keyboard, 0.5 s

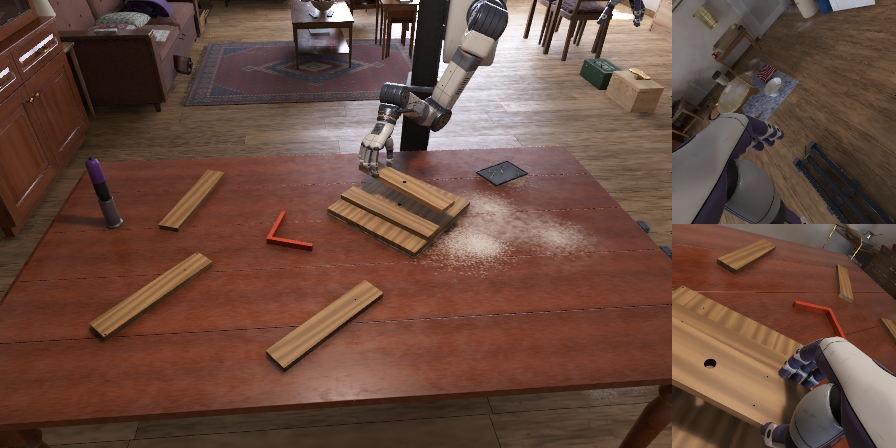R 142 752 1221, 13 98 -17, -69 -3 -73, 49, tips 15 16 124, 21 80 126, 4 80 125, -12 80 122, -28 76 109. L 954 442 1662, 0 100 0, -98 0 20, 96, tips 15 12 123, 21 -106 124, 4 -106 125, -13 -107 122, -28 -104 102. Base. Camera 856, 0 62 78, 100 0 0

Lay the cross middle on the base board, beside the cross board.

R> d1 f29 k1 q1 l1 x15
